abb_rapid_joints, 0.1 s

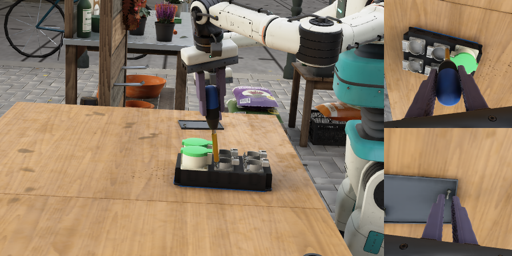R joints 52 45 -60 68 68 -89 -85, 489 -372 791, -14 0 -99, -96 -23 14, 13. L joints 75 56 -71 97 98 -91 -24, 458 245 976, -8 -27 -96, 89 42 -19, 36. Torso joints 409. Base. Camera 337 1789 1363, 10 -96 -27, -99 -12 6
T_ROB_R: MoveAbsJ [52.2,44.9,-60.2,68.4,68.3,-89.5,-85.2], vmax, fine, tool0;
T_ROB_R: g_MoveTo 13.0;
T_ROB_L: MoveAbsJ [75.0,56.0,-71.3,96.9,97.6,-90.6,-23.7], vmax, fine, tool0;
T_ROB_L: g_MoveTo 35.8;
Set_torso [408.5];
Set_base [0.0,0.0,0.0];

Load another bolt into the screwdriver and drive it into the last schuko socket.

T_ROB_R: MoveAbsJ [51.5,44.2,-60.5,67.1,67.8,-88.2,-85.8], vmax, fine, tool0;
T_ROB_L: MoveAbsJ [74.9,56.2,-71.3,97.3,97.3,-90.3,-23.4], vmax, fine, tool0;
T_ROB_L: g_MoveTo 26.3;
Set_base [0.0,-0.1,0.0];
